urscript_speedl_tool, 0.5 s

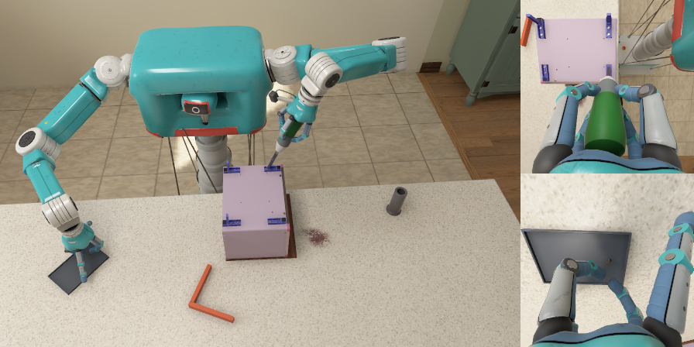R -519 1056 599, 0 100 0, 98 0 19, 9, tips 0 -11 111, 97 0 108, 0 11 111, -95 0 110. L 73 774 808, -35 94 -3, -69 -24 68, 27, tips 0 22 122, 21 0 123, 0 -18 122, -21 0 122. Base. Camera 1088, -1 76 65, 100 1 0

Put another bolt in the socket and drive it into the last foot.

speedl(in_tool([0.000, 0.000, 0.000, 0.00, 0.00, 0.00]), a=5) # right
rq_move(236) # right
set_thumb([0.000, 0.000, 0.000]) # right
set_index([0.000, 0.000, 0.000]) # right
set_middle([0.000, 0.000, 0.000]) # right
set_ring([0.000, 0.000, 0.000]) # right
speedl(in_tool([-0.004, 0.001, 0.001, 0.00, 0.00, 0.00]), a=5) # left
rq_move(230) # left
set_thumb([0.000, 0.000, 0.000]) # left
set_index([0.000, 0.000, 0.000]) # left
set_middle([0.000, 0.000, 0.000]) # left
set_ring([0.000, 0.000, 0.000]) # left
set_base([0.000, 0.000, 0.000])
